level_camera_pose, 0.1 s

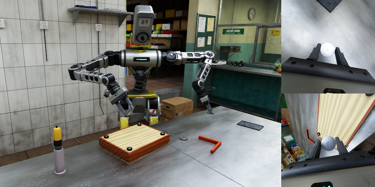R -62 404 1193, 57 78 -26, -77 62 18, 47. L 506 500 1495, 48 87 -13, -27 1 -96, 47. Base. Camera 587, 0 25 97, 100 -2 0
R485601548557578474423562518047 L627625624548587487473501404047 B500500500

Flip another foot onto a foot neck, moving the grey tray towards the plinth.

R474608544544583466411546500037 L621621612543587475450500413037
